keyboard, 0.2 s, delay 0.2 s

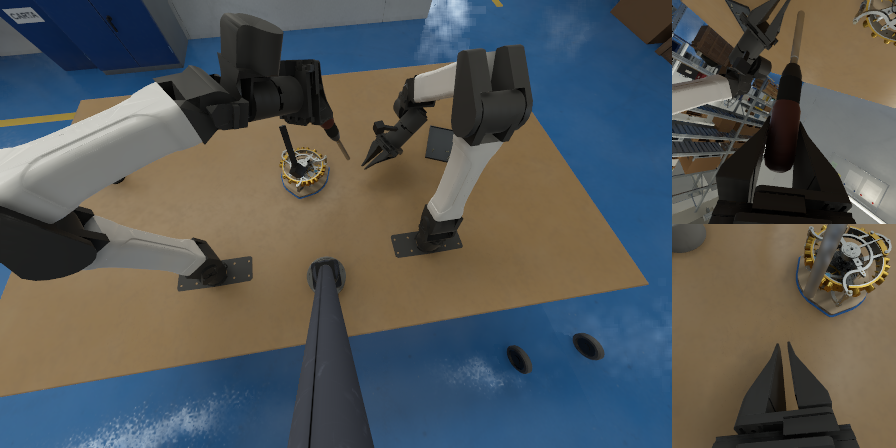R 90 552 424, -60 74 -31, -62 -18 76, 11. L -29 355 406, 55 44 71, -83 30 46, 34. Camera 621, 0 92 39, 100 0 0

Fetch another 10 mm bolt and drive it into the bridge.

R> d26 f7 w8 i9 q10 l1 L> a3 f4 s7 k1 q1 l2 x10
